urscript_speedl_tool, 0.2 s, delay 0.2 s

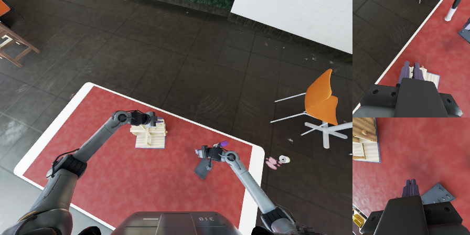R 159 902 82, -37 91 16, 92 34 21, 2. L -109 775 281, 58 78 24, 10 22 -97, 13. Base. Head 0 69. Camera 1050, 0 93 36, 100 0 0

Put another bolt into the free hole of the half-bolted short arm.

speedl(in_tool([0.122, -0.175, -0.080, 0.25, 0.22, 1.16]), a=5) # right
rq_move(251) # right
speedl(in_tool([0.160, 0.036, -0.066, 0.20, 0.54, 0.41]), a=5) # left
rq_move(219) # left
set_base([0.000, 0.000, 0.00])
set_head([0.00, 0.00])
